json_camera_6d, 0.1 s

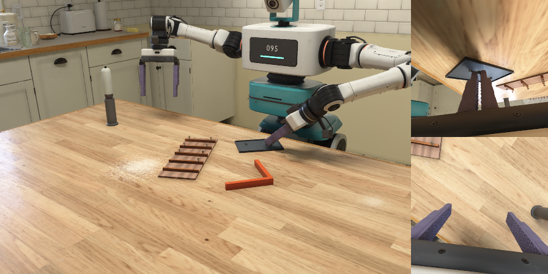R -177 -167 1557, -2 99 13, -97 -5 22, 117. L 212 12 1326, -54 47 70, -66 28 -70, 6. Base. Camera 1275, -3 -94 -35
{"right": {"position": [-0.177, -0.167, 1.557], "rotation": [-0.228, 0.121, -0.966, -0.974, -0.049, 0.223], "gripper": 0.117}, "left": {"position": [0.212, 0.012, 1.326], "rotation": [0.530, 0.833, -0.160, -0.657, 0.285, -0.698], "gripper": 0.006}, "base": [0.000, 0.000, 0.000]}

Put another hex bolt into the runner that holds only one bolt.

{"right": {"position": [-0.177, -0.167, 1.557], "rotation": [-0.228, 0.120, -0.966, -0.974, -0.049, 0.223], "gripper": 0.117}, "left": {"position": [0.201, 0.001, 1.319], "rotation": [0.511, 0.830, -0.225, -0.679, 0.230, -0.697], "gripper": 0.003}, "base": [0.000, 0.000, 0.000]}
